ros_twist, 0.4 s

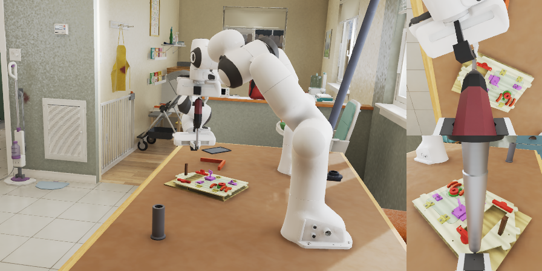R 520 -188 129, -32 89 -32, 94 34 0, 0. L 516 -173 337, 0 0 -100, -100 0 0, 34. Camera 208 1623 590, 15 -96 -22, -99 -16 4

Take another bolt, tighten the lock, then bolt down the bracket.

right_twist: {linear: {x: 0.000, y: 0.000, z: 0.000}, angular: {x: 0.00, y: 0.00, z: 0.00}}
right_gripper: {position: 0.000}
left_twist: {linear: {x: 0.001, y: 0.001, z: 0.016}, angular: {x: -0.01, y: -0.01, z: 0.00}}
left_gripper: {position: 0.000}
